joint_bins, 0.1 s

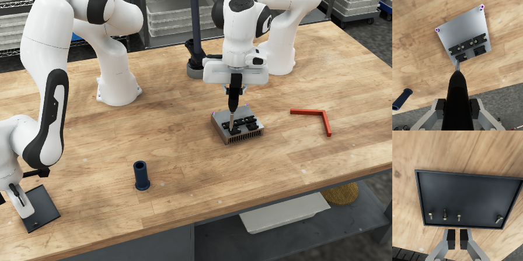R joints -12 40 -25 113 29 33 10, 540 -723 41, 0 0 -100, 92 40 0, 7. L joints 21 7 24 128 -7 43 29, 449 -25 224, 6 -2 -100, 35 94 0, 34. Camera 1307 -427 917, -70 22 -68, 30 95 0

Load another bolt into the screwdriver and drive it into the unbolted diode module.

132 131 124 125 124 131 134 27 128 128 128 128 128 128 128 0
